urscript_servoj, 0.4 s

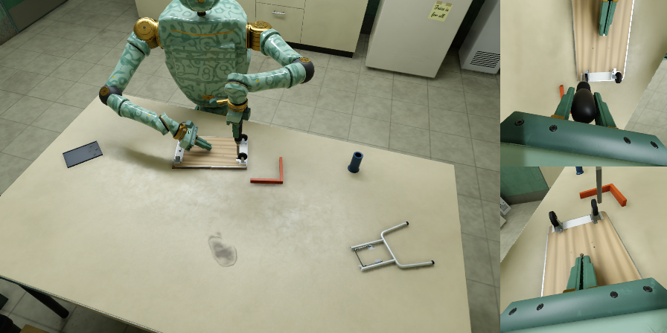R joints 67 33 -78 101 -102 46 -50, 473 36 802, 1 82 -58, 100 -2 0, 2. L joints 105 36 -82 96 135 -122 -2, 536 167 959, -1 -2 -100, -97 25 0, 34. Torso joints 231. Base. Camera 1477 246 1854, -65 -2 -76, -4 100 1
servoj([1.1665, 0.5674, -1.3560, 1.7607, -1.7861, 0.7989, -0.8795]) # right
rq_move(250) # right
servoj([1.8279, 0.6302, -1.4291, 1.6687, 2.3635, -2.1258, -0.0432]) # left
rq_move(176) # left
set_torso([0.231])
set_base([0.000, 0.000, 0.0000])

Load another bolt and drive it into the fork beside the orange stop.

servoj([1.2243, 0.7142, -1.3358, 1.9913, -2.0485, 0.8381, -0.4566]) # right
rq_move(243) # right
servoj([1.8281, 0.6466, -1.3838, 1.6415, 2.4463, -2.0356, 0.0137]) # left
rq_move(199) # left
set_base([0.000, 0.000, -0.0001])
